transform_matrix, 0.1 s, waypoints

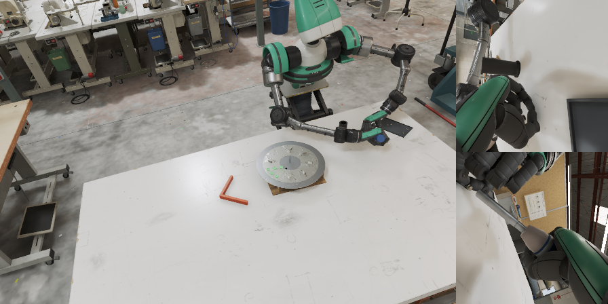R 670 104 53, 62 53 -58, -17 82 55, 0, tips 35 64 103, 20 37 69, 6 36 69, -9 32 65, -21 30 62. L 528 120 0, 47 -25 -85, 46 89 0, 0, tips 18 -40 106, 19 -52 108, 7 -45 63, -10 -43 56, -22 -42 51. Base. Camera 1562 -770 1064, -75 12 -66, 26 96 -13
right matrix: -0.765 -0.174 0.620 0.670 0.240 0.816 0.525 0.104 -0.598 0.551 -0.583 0.053; gripper: 0.000; thumb: 0.035 0.064 0.103; index: 0.020 0.037 0.069; middle: 0.006 0.036 0.069; ring: -0.009 0.032 0.065; little: -0.021 0.030 0.062
left matrix: -0.752 0.462 0.470 0.528 0.391 0.887 -0.246 0.120 -0.530 -0.001 -0.848 0.000; gripper: 0.000; thumb: 0.018 -0.040 0.106; index: 0.019 -0.052 0.108; middle: 0.007 -0.045 0.063; ring: -0.010 -0.043 0.056; little: -0.022 -0.042 0.051
base: 0.000 0.000 0.000

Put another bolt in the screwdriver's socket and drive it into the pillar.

right matrix: -0.767 -0.172 0.618 0.668 0.238 0.818 0.524 0.105 -0.595 0.549 -0.587 0.051; thumb: 0.034 0.066 0.102; index: 0.021 0.044 0.057; middle: 0.006 0.043 0.059; ring: -0.011 0.041 0.052; little: -0.021 0.040 0.049
left matrix: -0.751 0.464 0.470 0.529 0.393 0.886 -0.247 0.120 -0.530 -0.001 -0.848 0.000; thumb: 0.018 -0.044 0.104; index: 0.020 -0.046 0.104; middle: 0.007 -0.044 0.063; little: -0.021 -0.041 0.052
base: -0.001 0.000 0.000
